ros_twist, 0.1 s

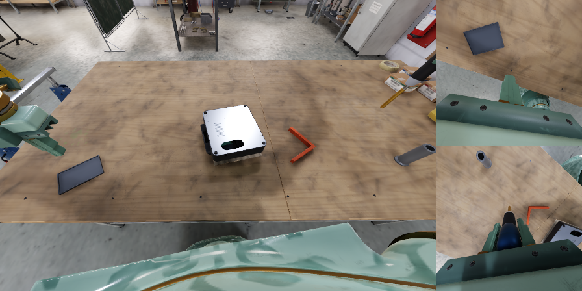R 457 -607 360, -2 0 -100, -61 79 1, 35. L 422 361 219, -1 0 -100, -1 -100 0, 0. Base. Head -9 56. Camera 167 -12 530, 55 -8 -83, -15 -99 0

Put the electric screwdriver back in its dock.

right_twist: {linear: {x: 0.000, y: 0.000, z: 0.000}, angular: {x: 0.00, y: 0.00, z: 0.00}}
right_gripper: {position: 0.000}
left_twist: {linear: {x: 0.000, y: 0.000, z: 0.000}, angular: {x: 0.00, y: 0.00, z: 0.00}}
left_gripper: {position: 0.000}
cmd_vel: {linear: {x: -0.029, y: -0.222}, angular: {z: -0.25}}
head: {pan: 0.00, tilt: 0.00}
